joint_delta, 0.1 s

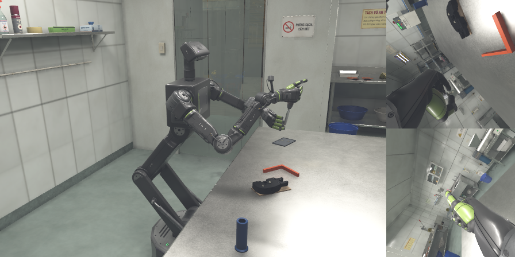R joints 52 11 -27 100 40 -42 105, 600 29 458, 20 96 20, 98 -18 -11, 0, tips 66 94 80, 22 41 73, 5 40 72, -11 38 71, -28 43 72. L joints 59 22 -65 114 11 -73 -33, 559 8 247, 91 28 -30, -21 95 24, 4, tips 17 -33 107, 18 -60 108, 6 -43 73, -10 -40 64, -22 -39 57. Torso joints 394. Base. Camera 695 -1679 749, -35 89 -30, 93 36 -2

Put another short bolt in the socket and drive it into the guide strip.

R502501500501500497501500t498501500i500500497m500502495r500501496l500500499 L498497498518494481505499t500500500i500500500m500500501r500499502l500500502 B500500500
